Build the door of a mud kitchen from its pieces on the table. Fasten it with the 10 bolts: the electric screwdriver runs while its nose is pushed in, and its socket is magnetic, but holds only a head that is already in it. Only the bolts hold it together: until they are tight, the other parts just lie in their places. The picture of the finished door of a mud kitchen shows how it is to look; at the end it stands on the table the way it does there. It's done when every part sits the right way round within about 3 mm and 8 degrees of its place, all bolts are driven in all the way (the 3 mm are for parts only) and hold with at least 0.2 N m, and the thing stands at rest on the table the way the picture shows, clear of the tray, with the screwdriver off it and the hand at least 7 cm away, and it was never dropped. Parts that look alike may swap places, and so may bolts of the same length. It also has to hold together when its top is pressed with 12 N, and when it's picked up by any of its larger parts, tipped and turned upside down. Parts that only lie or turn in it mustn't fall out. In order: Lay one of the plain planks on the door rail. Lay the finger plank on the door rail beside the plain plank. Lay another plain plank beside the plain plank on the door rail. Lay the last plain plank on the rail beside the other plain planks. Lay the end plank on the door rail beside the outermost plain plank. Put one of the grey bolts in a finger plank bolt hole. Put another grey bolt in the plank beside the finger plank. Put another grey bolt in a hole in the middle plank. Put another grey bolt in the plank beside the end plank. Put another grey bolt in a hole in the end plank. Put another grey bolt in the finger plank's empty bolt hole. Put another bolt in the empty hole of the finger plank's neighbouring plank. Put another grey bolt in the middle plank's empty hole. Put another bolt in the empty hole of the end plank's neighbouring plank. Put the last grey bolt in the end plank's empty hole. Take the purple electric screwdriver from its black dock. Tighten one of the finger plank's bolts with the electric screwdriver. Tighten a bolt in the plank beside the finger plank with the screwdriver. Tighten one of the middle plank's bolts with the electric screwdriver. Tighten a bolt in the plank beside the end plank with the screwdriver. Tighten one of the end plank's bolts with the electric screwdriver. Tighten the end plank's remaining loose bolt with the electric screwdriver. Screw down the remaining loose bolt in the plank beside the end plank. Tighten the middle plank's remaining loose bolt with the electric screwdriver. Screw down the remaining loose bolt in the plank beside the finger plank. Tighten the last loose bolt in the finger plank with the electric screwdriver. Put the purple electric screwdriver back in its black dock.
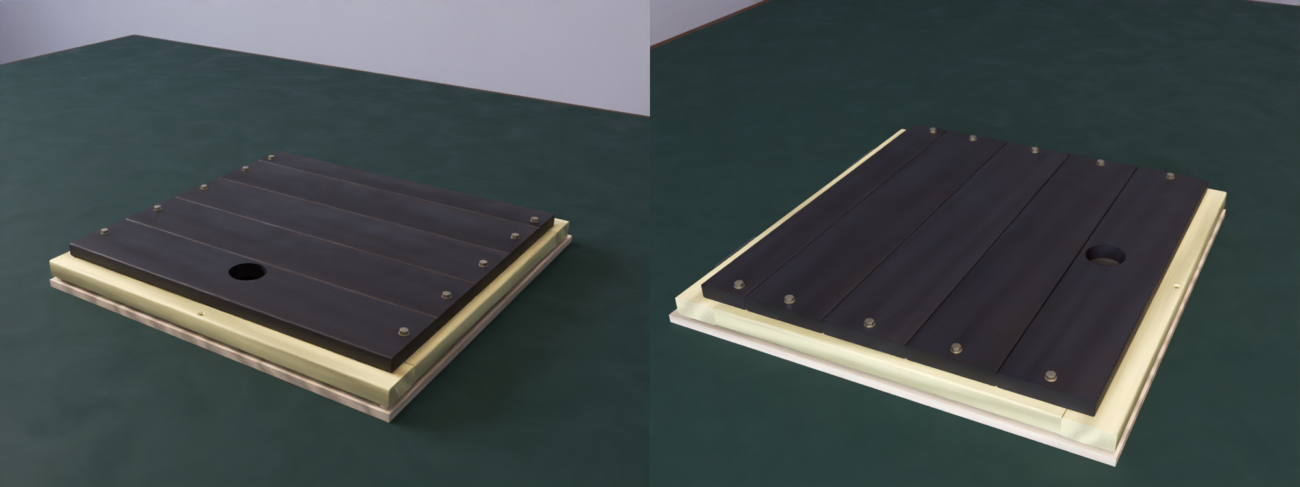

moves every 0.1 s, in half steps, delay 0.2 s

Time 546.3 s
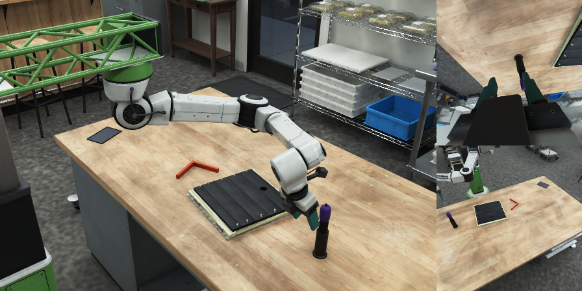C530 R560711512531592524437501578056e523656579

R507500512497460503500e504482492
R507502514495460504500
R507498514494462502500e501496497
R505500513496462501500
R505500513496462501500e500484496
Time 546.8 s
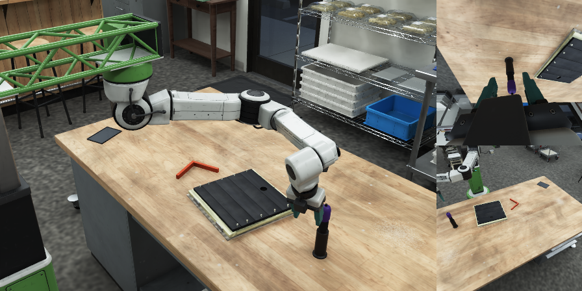C530 R562711516517594529412501547056e524651577

R505500513494462502500
R507498514496462501500
R507504512496462501500
R509498512496462500500e501502504
R507498514496462500500
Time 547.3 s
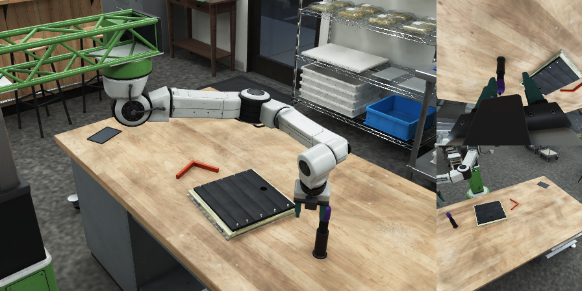C530 R564711520505595530401501514056e524651577

R507498512496462500500
R506498511494460500500
R506502511496462500500
R507500512496462500500
R508498510495462498500
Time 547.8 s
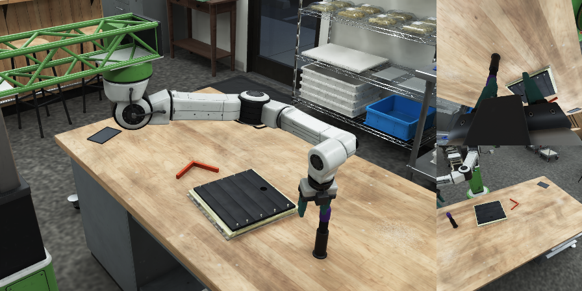C530 R566711523495597525402501478056e524653578

R509500512495462498500
R507502512495462498500e497504510
R507500512497462497500
R509500512497462497500
R509502512497462497500
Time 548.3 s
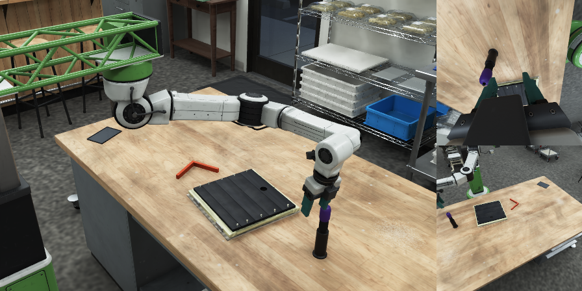C530 R568711526490598518416501445056e523654581

R511500511497460497500
R510498509497462497500
R509498512497462497500
R509498512496462495500
R509500512496462495500e496502517
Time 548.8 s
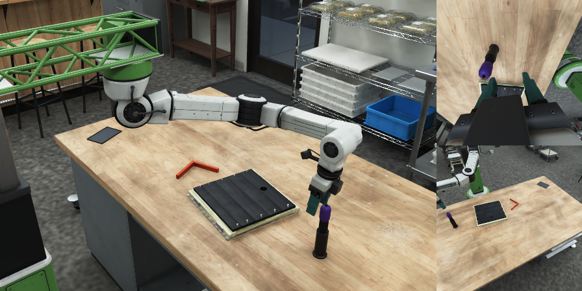C530 R570711529487599511441501419056e522657584

R510500509499462496500
R511498513499462496500
R511500513498462494500
R511498513498462494500
R511498511500462496500
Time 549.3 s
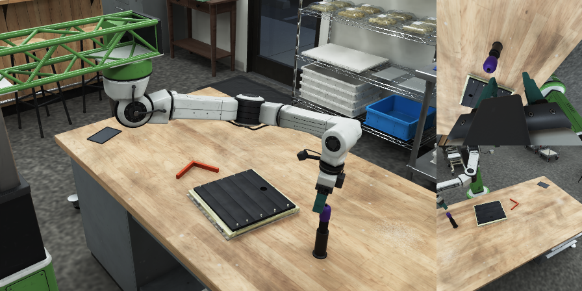C530 R573711532488599505469501405056e521658586

R511500511500460496500
R511500511500460494500
R509500512500462494500e497500516
R509500512500462496500
R511498513500462496500
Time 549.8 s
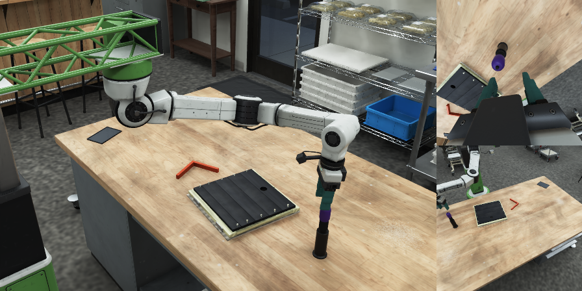C530 R576711536493600501508501400056e519660591

R512496515500462496500
R509500514500462496500
R509502512500462496500
R511500511502464495500
R511500511502468495500
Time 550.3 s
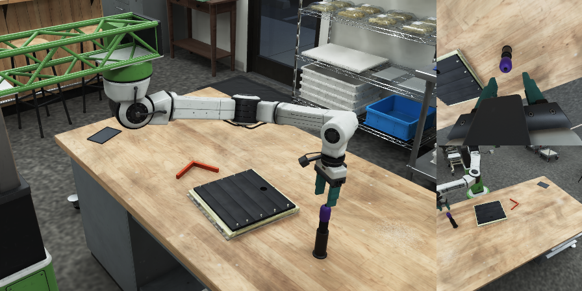C530 R578711539496600499539501408056e518660593

R508500510500472496500
R505498509501478497500
R504498505502486499500e500492504
R503498501500492500500
R501498502
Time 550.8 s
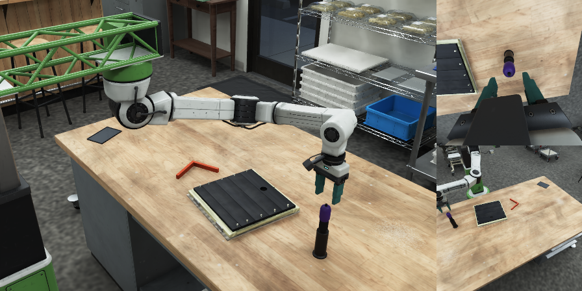C530 R581711541500600500562500422056e518661594

hold
hold
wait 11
R500508500
R497528499
R495546498501500497492
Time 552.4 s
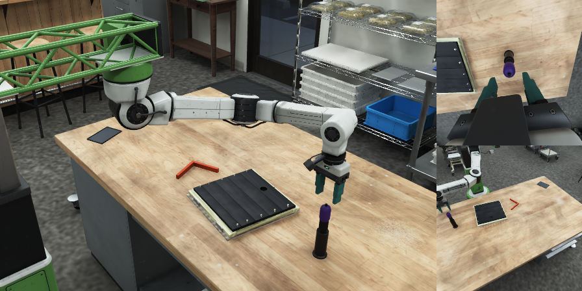C530 R581712542500600500563500423056e518661594

R497558499
R502562499500500500500
R502566499
R500560500e493524492
R499550503
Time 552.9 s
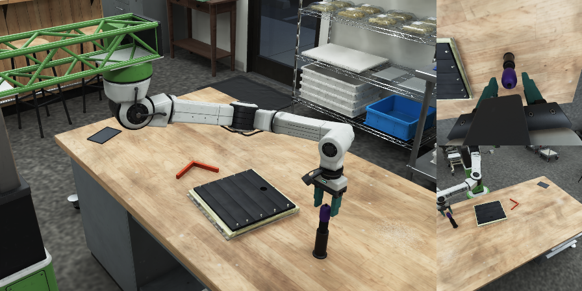C530 R581725541500600500563500423049e517667594

R499538503
R498528501
R500514500
hold
R500500500
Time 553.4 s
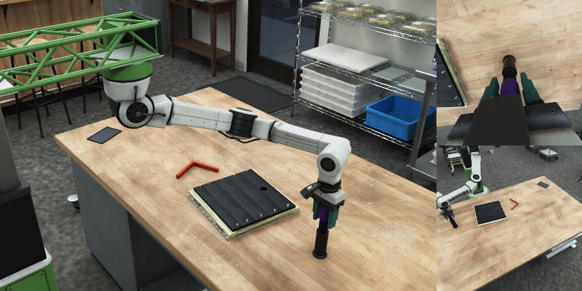C530 R580736541500600500563500423048e515673592

R500500500500500500460
R500500500500500500460
R500498500500500500460
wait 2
R500500500500500500460
R500500500500500500465
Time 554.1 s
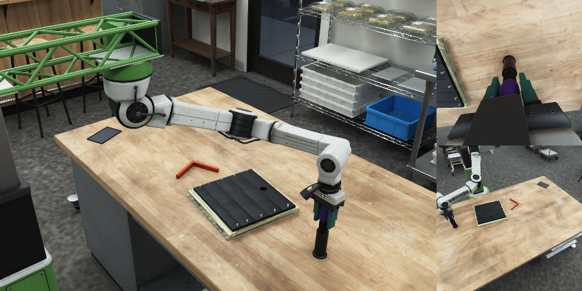C530 R580736541500600500563500423035e515673592

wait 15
R500496500
R500482500
R499462498
R499442498
R499432498
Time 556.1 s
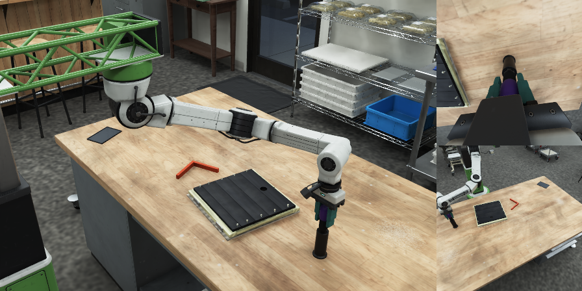C530 R580733541500600500563500423035e515672592

R499424498e508460510
R497416499
R498414501
R495422510
R484446536
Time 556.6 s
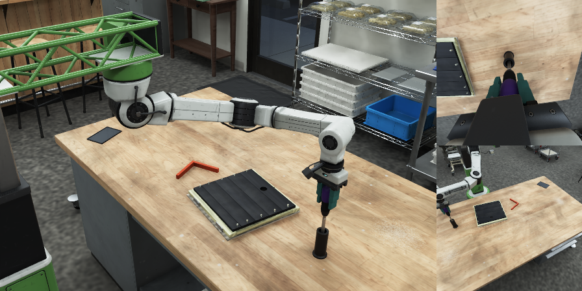C530 R580715541500600500563500423035e517664594

R471470560e476490560
R469486565
R473494553
R480498537
R488500524
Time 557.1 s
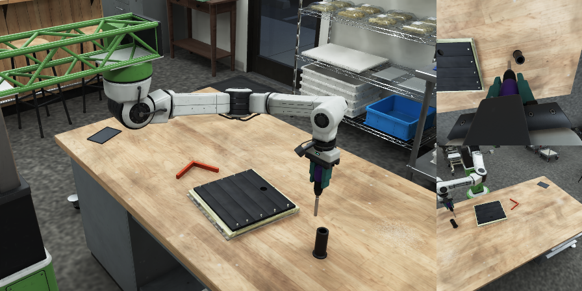C530 R575705553501600500563500423035e513660605

hold
hold
R500498500
hold
hold
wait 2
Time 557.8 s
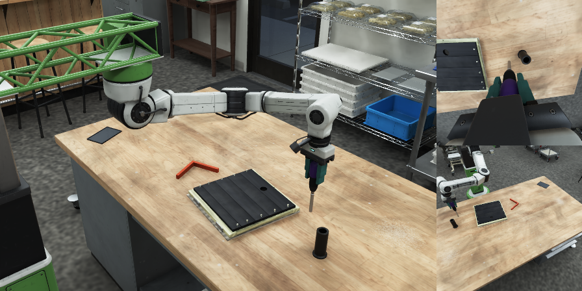C530 R573705557500600500563500423035e510661610

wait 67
R493500511
R486504531
R473508555e465508545
R462508576
R456508589
R451512593e433514567
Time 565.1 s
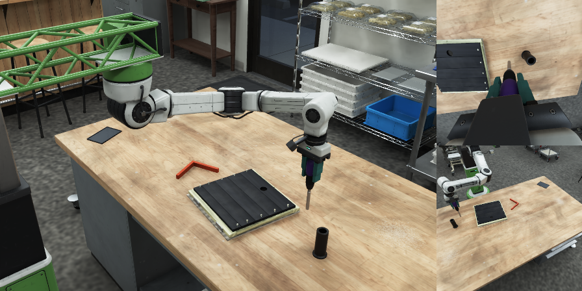C530 R570707563500600500563500423035e506662615

R451512593
R454510594
R456510593e430508552
R456512593
R457512595
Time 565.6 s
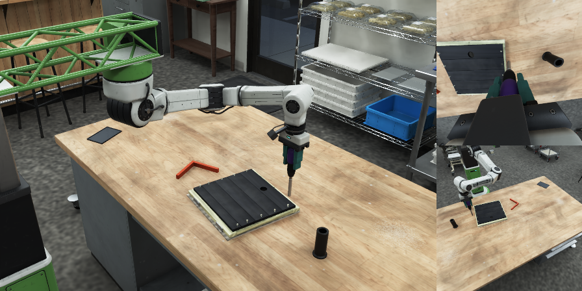C530 R558710588501600500563500423035e489666631

R456514593e429506537
R454514594500498500500
R452512595
R452512595e429500528
R454512594
